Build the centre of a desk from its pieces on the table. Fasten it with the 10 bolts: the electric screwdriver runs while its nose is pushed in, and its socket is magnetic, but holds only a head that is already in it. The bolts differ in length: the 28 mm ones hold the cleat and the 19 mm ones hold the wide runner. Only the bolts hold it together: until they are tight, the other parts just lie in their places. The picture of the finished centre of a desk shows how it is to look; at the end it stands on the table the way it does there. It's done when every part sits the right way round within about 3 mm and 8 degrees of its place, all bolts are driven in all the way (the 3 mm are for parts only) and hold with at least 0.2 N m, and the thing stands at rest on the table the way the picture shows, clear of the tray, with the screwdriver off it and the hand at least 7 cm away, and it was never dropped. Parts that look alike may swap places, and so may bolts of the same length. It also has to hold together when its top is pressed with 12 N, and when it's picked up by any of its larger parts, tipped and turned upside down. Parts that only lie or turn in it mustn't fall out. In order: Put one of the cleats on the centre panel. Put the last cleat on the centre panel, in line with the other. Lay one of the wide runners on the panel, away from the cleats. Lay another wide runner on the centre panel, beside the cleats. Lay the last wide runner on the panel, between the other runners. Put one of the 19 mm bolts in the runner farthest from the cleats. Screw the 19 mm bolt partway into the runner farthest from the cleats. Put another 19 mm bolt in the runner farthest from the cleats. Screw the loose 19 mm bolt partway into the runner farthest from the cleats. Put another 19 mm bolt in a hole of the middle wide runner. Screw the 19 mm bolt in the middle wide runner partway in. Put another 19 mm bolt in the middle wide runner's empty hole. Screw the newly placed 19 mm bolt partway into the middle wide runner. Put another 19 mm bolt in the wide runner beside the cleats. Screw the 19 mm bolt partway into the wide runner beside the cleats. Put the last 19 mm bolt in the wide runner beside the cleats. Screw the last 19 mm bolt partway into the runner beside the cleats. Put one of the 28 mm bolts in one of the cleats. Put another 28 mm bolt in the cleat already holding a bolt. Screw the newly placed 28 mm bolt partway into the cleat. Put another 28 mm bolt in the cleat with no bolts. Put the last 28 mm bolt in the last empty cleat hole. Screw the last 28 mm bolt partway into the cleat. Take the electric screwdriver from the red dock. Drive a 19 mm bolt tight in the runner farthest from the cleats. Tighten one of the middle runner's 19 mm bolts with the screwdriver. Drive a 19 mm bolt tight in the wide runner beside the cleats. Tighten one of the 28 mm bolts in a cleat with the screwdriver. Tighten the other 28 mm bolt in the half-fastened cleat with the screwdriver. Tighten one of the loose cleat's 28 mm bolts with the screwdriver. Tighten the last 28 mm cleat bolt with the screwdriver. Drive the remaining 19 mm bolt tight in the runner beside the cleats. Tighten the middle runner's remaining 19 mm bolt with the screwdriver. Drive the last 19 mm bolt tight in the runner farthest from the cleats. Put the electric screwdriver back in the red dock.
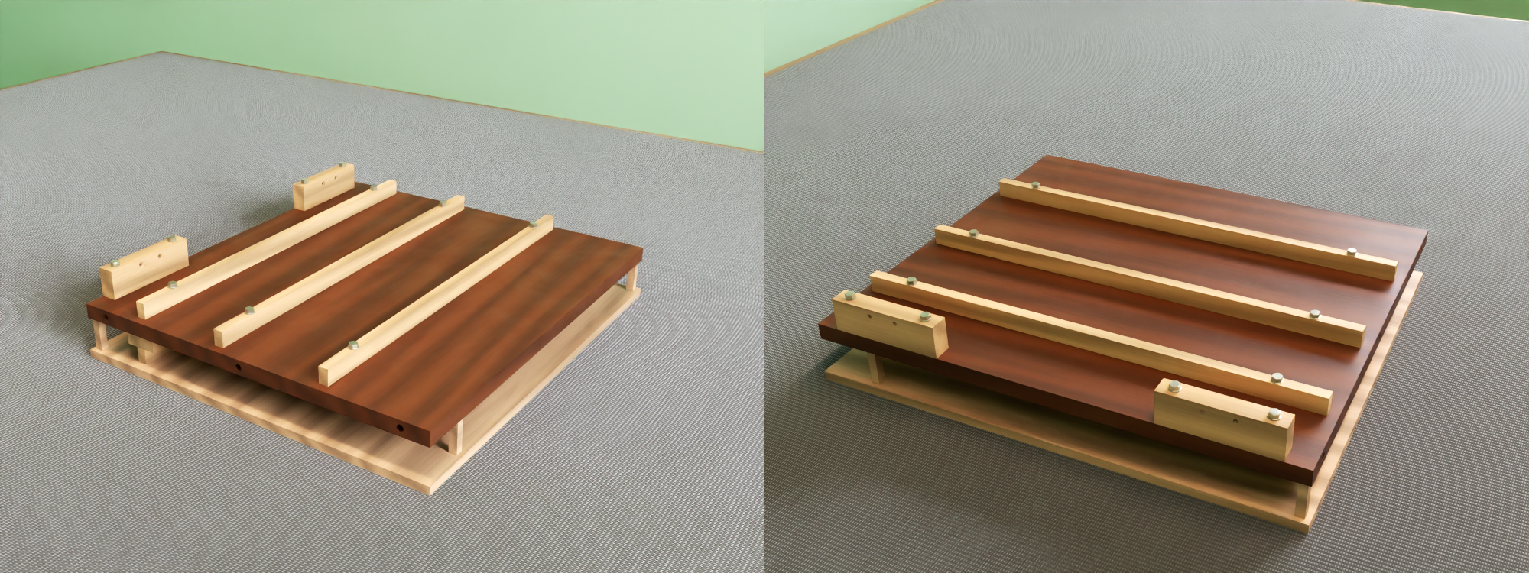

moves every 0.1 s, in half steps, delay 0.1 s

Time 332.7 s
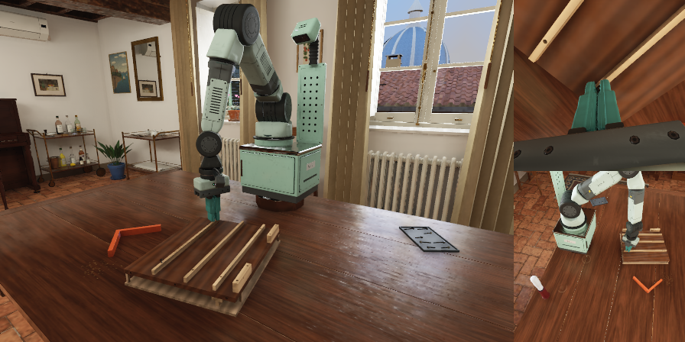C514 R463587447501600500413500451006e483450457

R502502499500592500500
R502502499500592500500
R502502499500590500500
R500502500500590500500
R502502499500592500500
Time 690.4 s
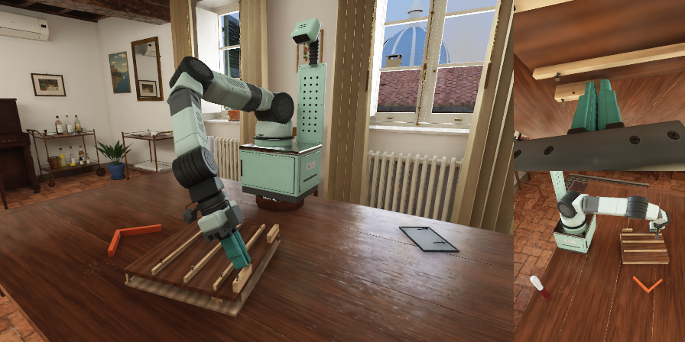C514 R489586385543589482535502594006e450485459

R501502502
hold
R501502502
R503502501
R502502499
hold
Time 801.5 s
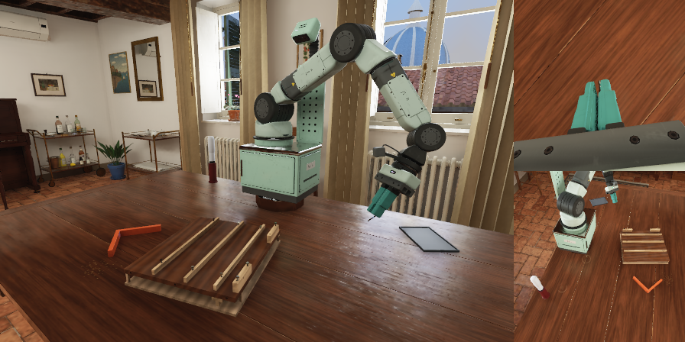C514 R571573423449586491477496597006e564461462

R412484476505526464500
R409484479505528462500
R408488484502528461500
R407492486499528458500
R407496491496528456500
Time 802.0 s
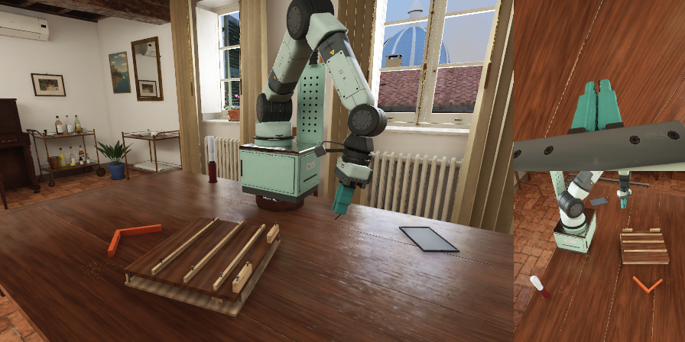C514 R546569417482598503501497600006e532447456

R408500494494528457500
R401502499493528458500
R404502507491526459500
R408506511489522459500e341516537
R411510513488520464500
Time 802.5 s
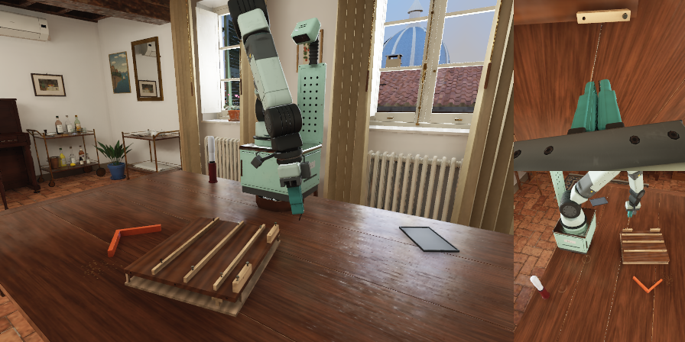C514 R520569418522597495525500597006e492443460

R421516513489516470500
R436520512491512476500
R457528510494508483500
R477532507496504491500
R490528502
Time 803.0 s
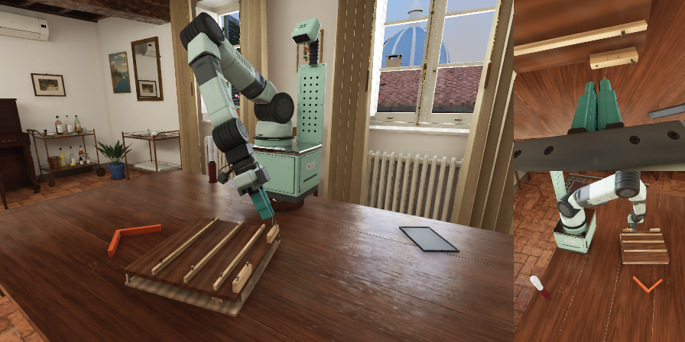C514 R504575421542589483536501593006e457454472

R496520500
R500512500
R500508500
hold
R497504499
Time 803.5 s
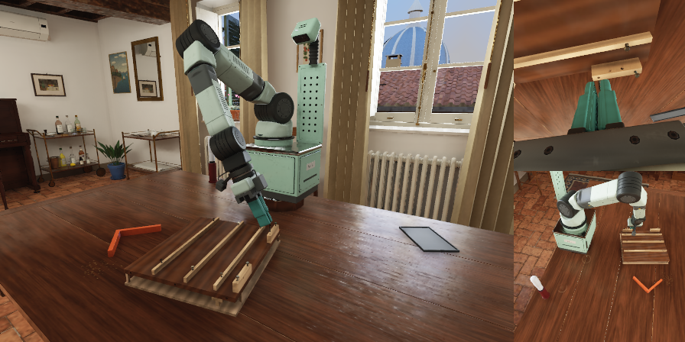C514 R503579421543589483536501593006e454459471

hold
R500502500
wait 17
R502500499
hold
hold
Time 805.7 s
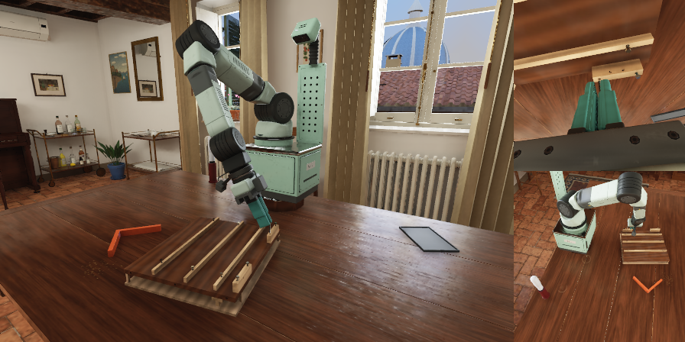C514 R503579421542589483536501593006e454459470

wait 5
R500502500
R500504500
R500506500
R500506500
R500504500
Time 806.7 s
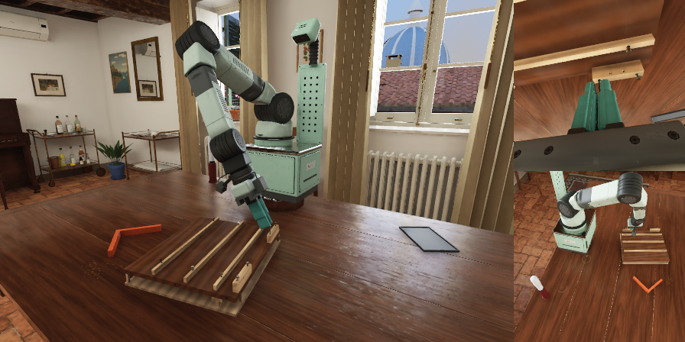C514 R503580421542589483536501593006e454460470

R500504500
R500504500
R500504500
R500504500
R500506500
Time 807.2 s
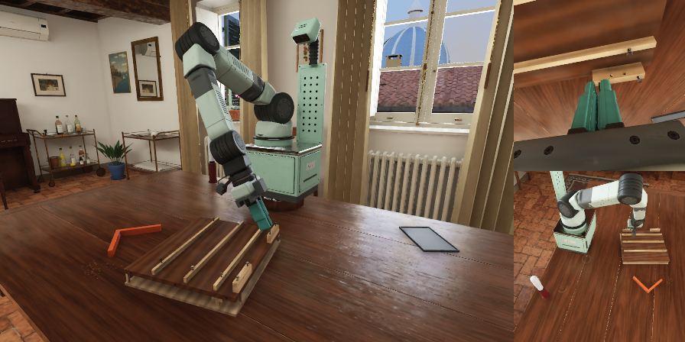C514 R503581421542589483536501593006e454461469

hold
R500504500
R500504500
R500506500
R502506499
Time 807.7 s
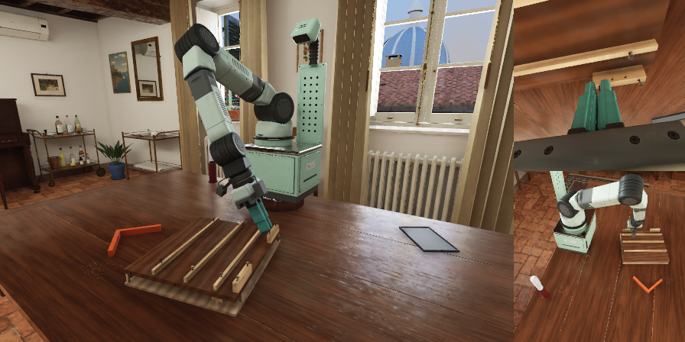C514 R503582421542589483536501593006e453462469

R502504499
R500504500
R500504500
R500504500
R500504500
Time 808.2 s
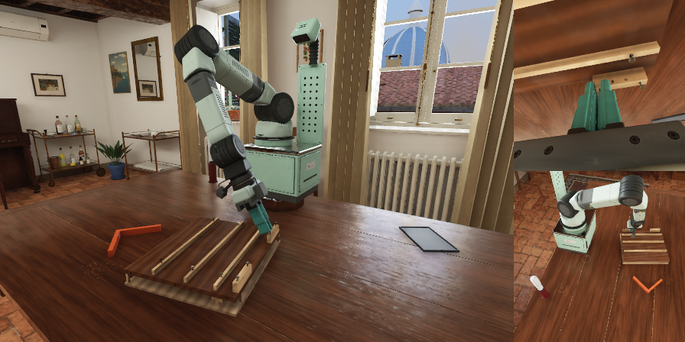C514 R503584421542589483536501593006e453463468

R500506500
hold
R500502500
hold
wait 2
Re484510508
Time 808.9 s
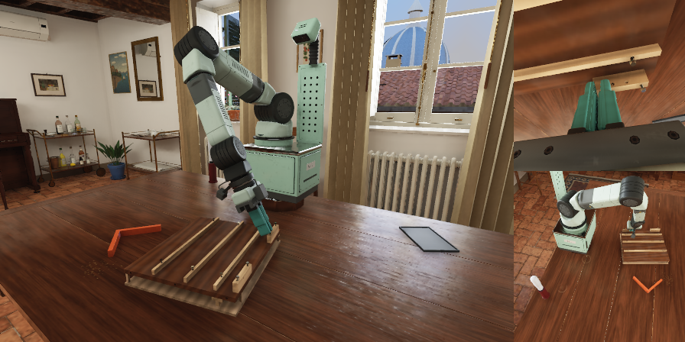C514 R503585421542589483536501593006e453464467

hold
hold
R500502500
hold
R500504500
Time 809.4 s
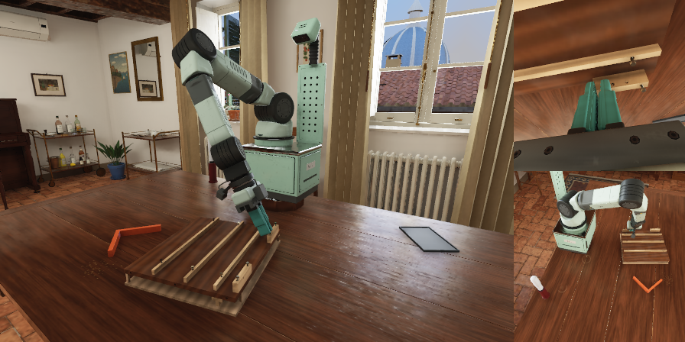C514 R503585421542589483536501593006e451465468

hold
hold
R498504501
hold
R500502500
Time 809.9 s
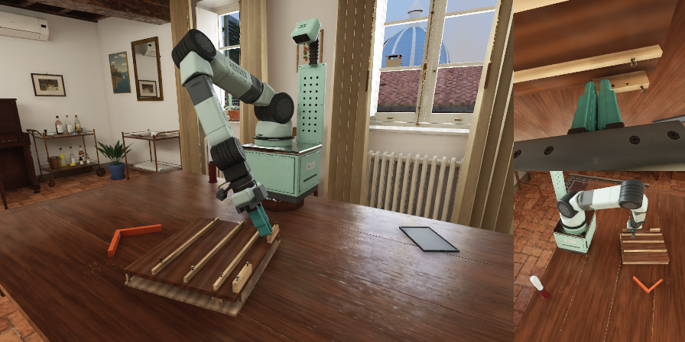C514 R503585421543589483536501593006e451466468

hold
hold
hold
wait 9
R497502499
hold
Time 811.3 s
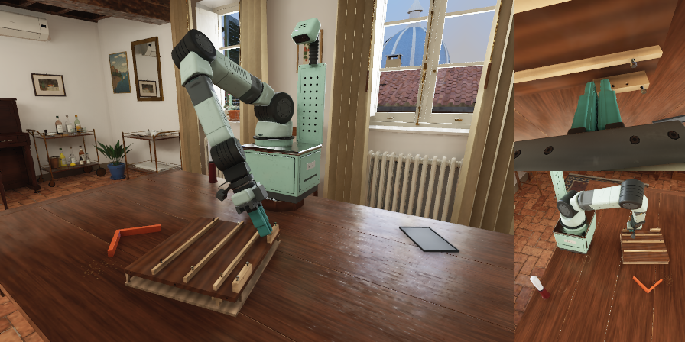C514 R503586421543589483536501593006e451466468

R498502501
R499502503
R501502504
hold
hold
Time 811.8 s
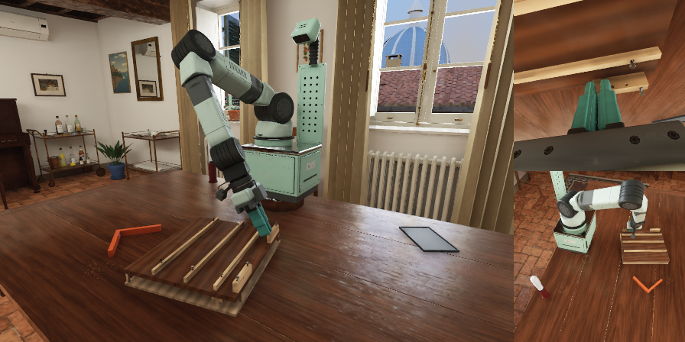C514 R503586421543589483536501593006e451466469

R501500502
R503500501
R502502499
hold
R501502497
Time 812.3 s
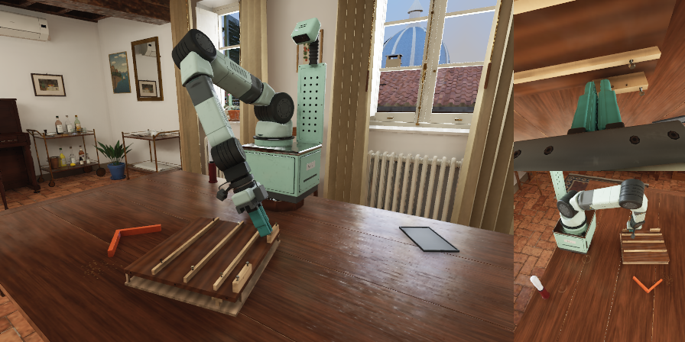C514 R503586421542589483536501593006e451466468

hold
R501502497
R499502498
R500502500
hold
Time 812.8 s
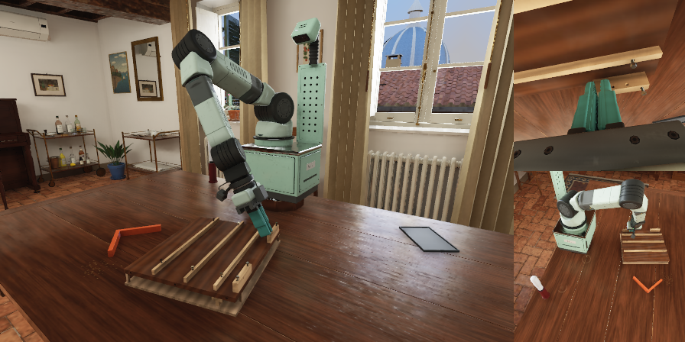C514 R503586421542589483536501593006e451466468

hold
hold
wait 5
R501502502500500500509
hold
hold
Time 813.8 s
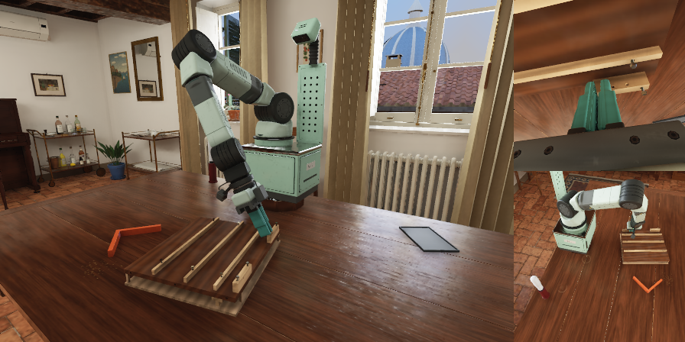C514 R503586421542589482536501593010e451466468

hold
hold
hold
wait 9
R501502502500500500505
R501500502501500502500
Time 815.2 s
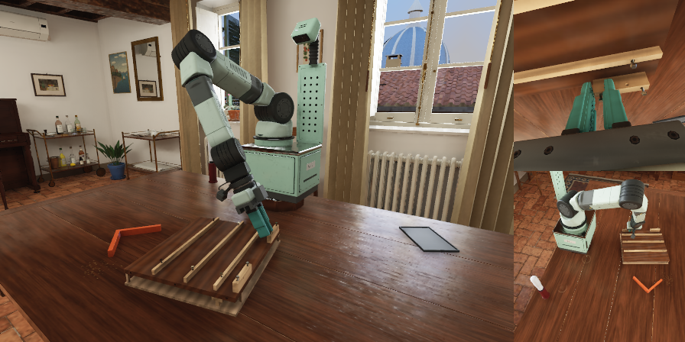C514 R503586421542589482536501593015e451466468

R501498502504500505500
R500496500507500512497
R502492499509500522500
R500492500511500528500
R502494499511500530507
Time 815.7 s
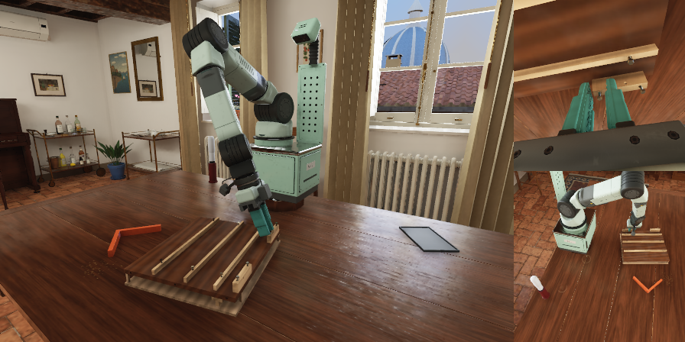C514 R503585421531594487536501593020e461460463

R504496499511500530500
R507496497512500532500
R507498497511500530500
R507500495507500525500
R505500496505500518500
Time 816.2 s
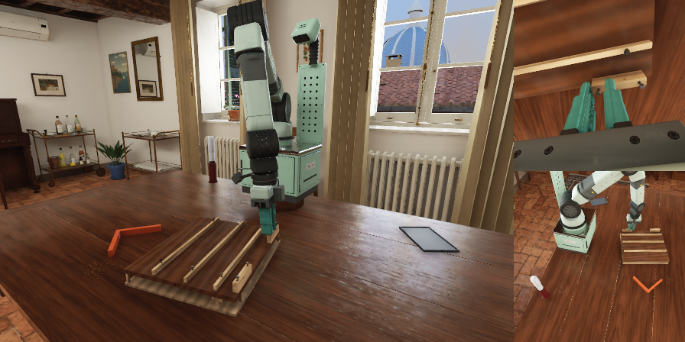C514 R505584421505600498536500593017e492450453

R502502499
hold
R500502500501496502500
R500502500501468502500
R500502500500438500500
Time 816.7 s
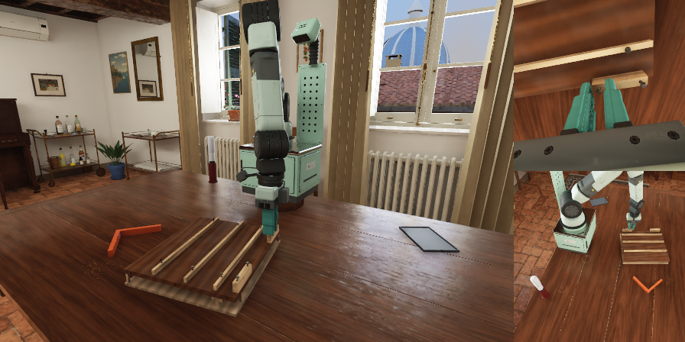C514 R505584420499600499533501595017e500450452

R500500500499422498500
R502500499500422500500
R500500500500450500500
R500500500500482500500
hold
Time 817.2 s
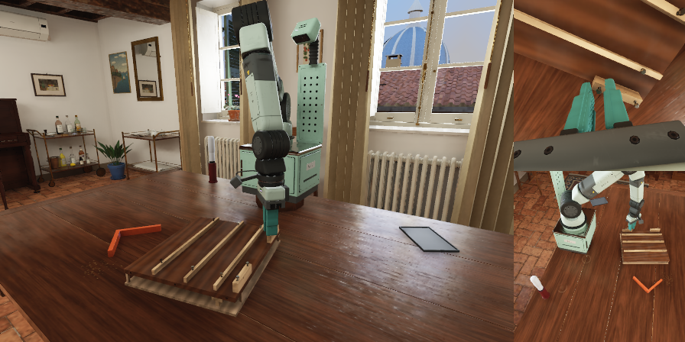C514 R505584420500600499477501597017e494451452

hold
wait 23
R502500499
hold
hold
hold
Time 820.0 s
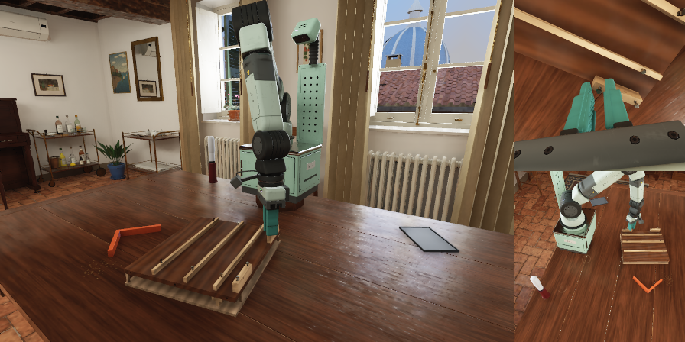C514 R505584420500600499477501597017e494451452

hold
hold
hold
hold
hold
R500500500500500500483
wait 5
R500502500
hold
R500504500
hold
R500502500
hold
R498502501500516500500
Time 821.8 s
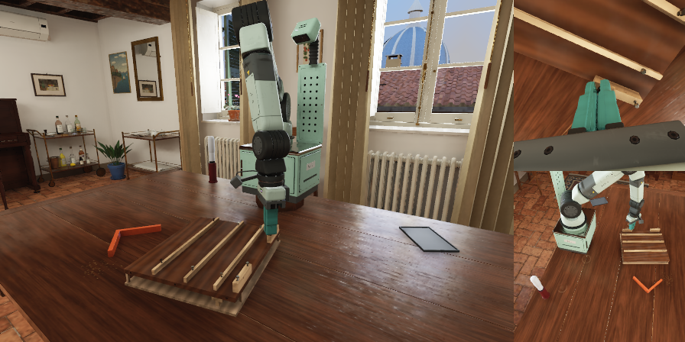C514 R505584420500600499477501597006e494451452

R498502501500554500500
R498502501500582500500
R498502501500592500500
R498502501503594501500
R500502500503594501500
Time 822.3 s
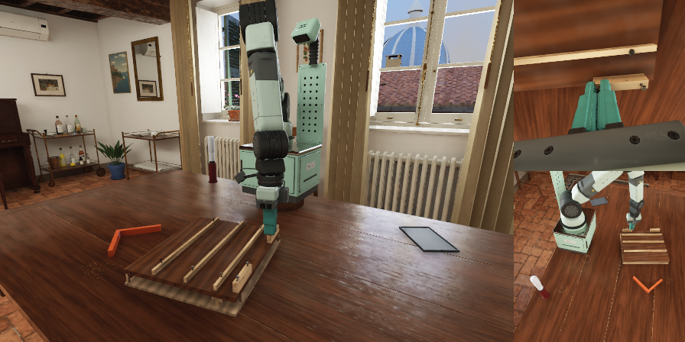C514 R505584420500600499536501593006e499450452

R501502502501594502500
R501502502500592500500
R501502502500592500500
R501500502502594499500
R501502502502594499500
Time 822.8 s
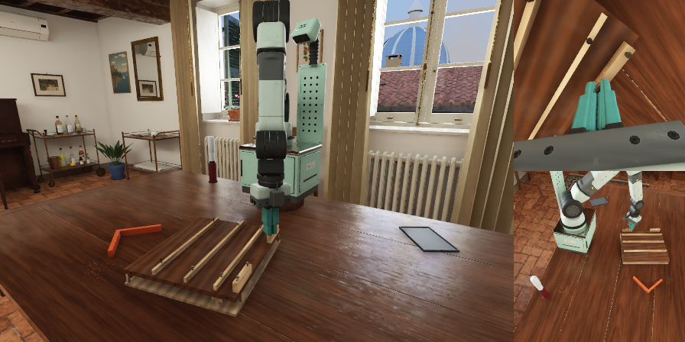C514 R505584420499600500595501532006e507450451

R501502502500592500500
R501502502500592500500
R501502502500594500500
R501502502502594499500
R501502502502592499500
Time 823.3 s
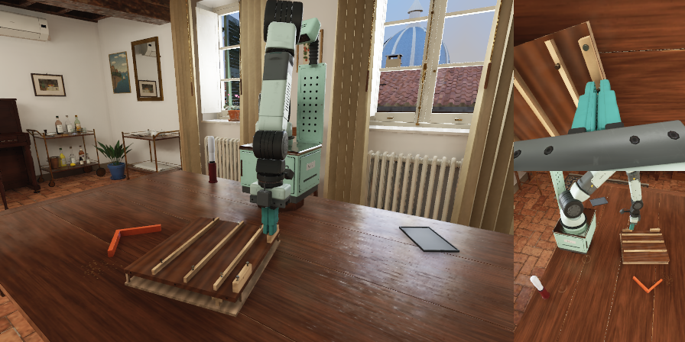C514 R505584420499600500585501448006e514450450

R503500501500592500500
R503502501500592500500
R502502499500592500500
R502502499500590500500
R502500499500592500500
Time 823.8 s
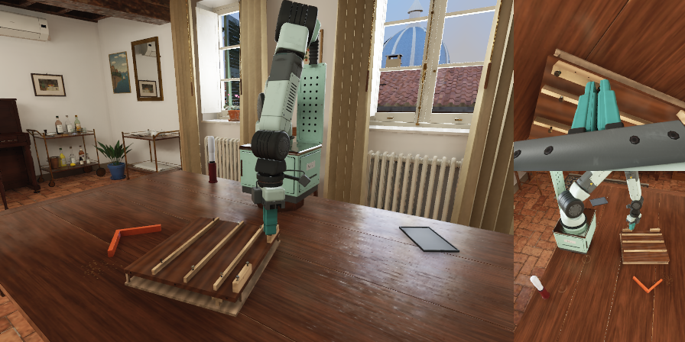C514 R505584420500600501515501401006e522452450

R502502499499594498500
R502502499497594499500
R502502499498592501500
R502502499500592500500
R502502499500592500500
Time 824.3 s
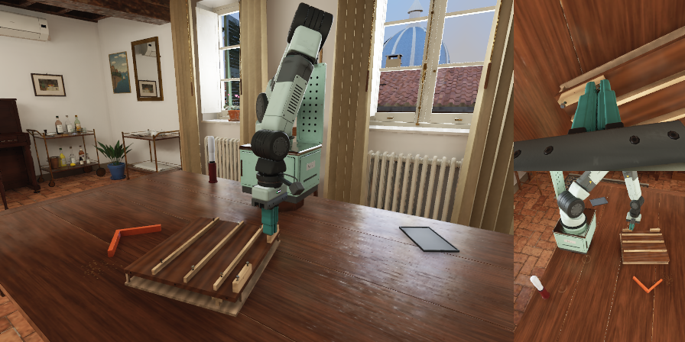C514 R505584421500600500434500425006e531454450

R502502499500592500500
R500502500500590500500
R499502498498590501500
R499502498498592501500
R499502498500592500500
